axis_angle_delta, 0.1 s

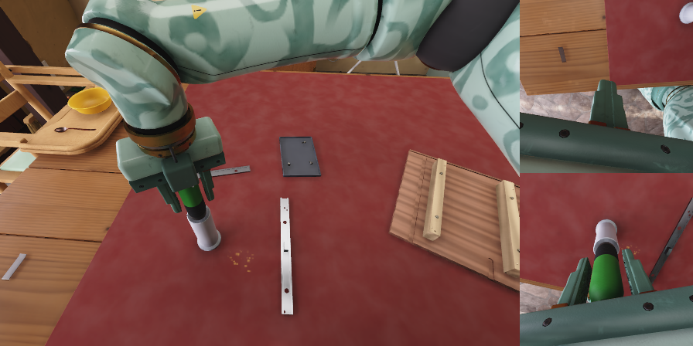R 424 68 914, -1 0 -100, 31 -95 -1, 41. L 400 301 1014, 0 0 -100, -50 -87 0, 0. Base. Head -8 50. Camera 219 -10 1204, 64 -9 -77, -13 -99 0

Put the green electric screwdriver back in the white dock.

right position: 0.0 -0.1 0.0; rotation: -0.54 -0.84 -0.02 0.3; gripper: 6.0
left position: 0.0 0.0 0.0
base: 0.0 0.0 0.0
head: 0.1 0.0
